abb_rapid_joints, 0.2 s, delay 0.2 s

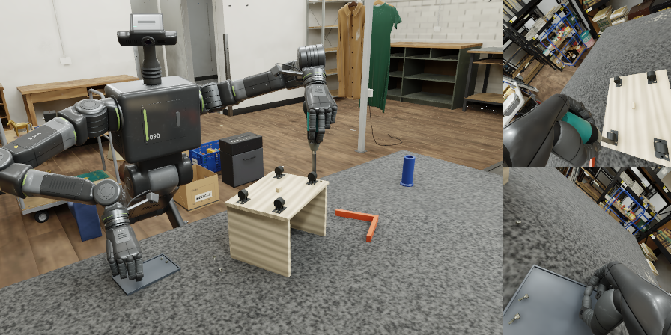R joints 73 64 -87 116 -148 62 -105, 501 -285 12, 6 -1 -100, 99 -14 7, 0, tips 18 39 106, 20 52 108, 6 44 66, -10 41 60, -21 41 54. L joints 116 44 -91 80 97 -68 8, 603 211 300, -1 1 -100, -87 50 1, 28, tips 17 -20 124, 24 -62 125, 7 -64 125, -10 -44 56, -22 -42 51. Torso joints 217. Base. Camera 1336 -492 600, -77 53 -35, 57 82 -4
T_ROB_R: MoveAbsJ [72.9,64.0,-86.8,115.8,-147.7,62.5,-104.7], vmax, fine, tool0;
T_ROB_R: g_MoveTo 0.0;
T_ROB_R: Set_thumb [17.8,38.9,106.4];
T_ROB_R: Set_index [19.7,51.5,108.2];
T_ROB_R: Set_middle [6.2,44.4,66.4];
T_ROB_R: Set_ring [-9.8,41.2,59.5];
T_ROB_R: Set_little [-21.1,40.5,53.9];
T_ROB_L: MoveAbsJ [116.2,44.2,-91.1,80.3,96.9,-68.5,7.7], vmax, fine, tool0;
T_ROB_L: g_MoveTo 28.3;
T_ROB_L: Set_thumb [17.0,-19.8,123.8];
T_ROB_L: Set_index [24.2,-61.9,125.3];
T_ROB_L: Set_middle [6.6,-64.2,124.7];
T_ROB_L: Set_ring [-10.5,-44.0,56.1];
T_ROB_L: Set_little [-22.0,-41.9,50.7];
Set_torso [217.3];
Set_base [0.0,0.0,0.0];

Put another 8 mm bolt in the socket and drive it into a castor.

T_ROB_R: MoveAbsJ [72.9,64.0,-86.8,115.8,-147.6,62.6,-104.7], vmax, fine, tool0;
T_ROB_R: Set_thumb [17.5,41.7,105.0];
T_ROB_R: Set_index [19.4,48.4,106.6];
T_ROB_R: Set_middle [6.2,44.5,66.4];
T_ROB_R: Set_ring [-9.9,41.4,59.2];
T_ROB_R: Set_little [-20.8,40.5,54.0];
T_ROB_L: MoveAbsJ [115.9,44.4,-91.4,80.6,96.4,-68.0,7.6], vmax, fine, tool0;
T_ROB_L: g_MoveTo 13.2;
T_ROB_L: Set_thumb [7.7,-46.8,115.7];
T_ROB_L: Set_index [22.2,-51.9,122.3];
T_ROB_L: Set_middle [5.7,-53.3,120.0];
T_ROB_L: Set_ring [-10.2,-42.8,56.0];
T_ROB_L: Set_little [-21.4,-41.4,50.7];
